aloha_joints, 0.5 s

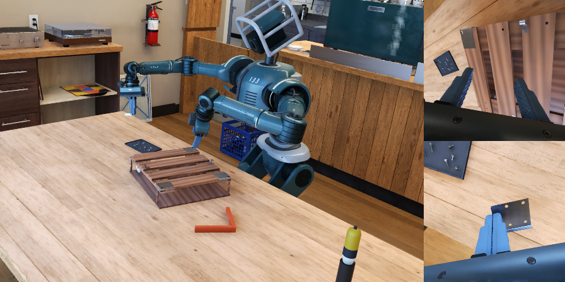R joints 79 65 -79 74 -78 87 -45, 498 -413 101, 1 29 -96, 80 -57 -17, 0. L joints 90 63 -81 116 -68 74 36, 400 169 186, -1 -50 -87, 27 84 -48, 62. Torso joints 310. Base. Camera 1005 1677 803, -38 -85 -36, -92 38 8
[1.563, 1.105, -1.421, 2.026, -1.193, 1.290, 0.632, 0.57, 1.384, 1.132, -1.380, 1.293, -1.353, 1.516, -0.788, 0.00, 0.310, 0.000, 0.000, 0.000]

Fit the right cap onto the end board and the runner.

[1.403, 1.152, -1.306, 1.965, -0.956, 1.095, 0.164, 0.57, 1.268, 1.160, -1.238, 1.517, -1.068, 1.399, -1.106, 0.00, 0.317, 0.000, 0.000, 0.000]
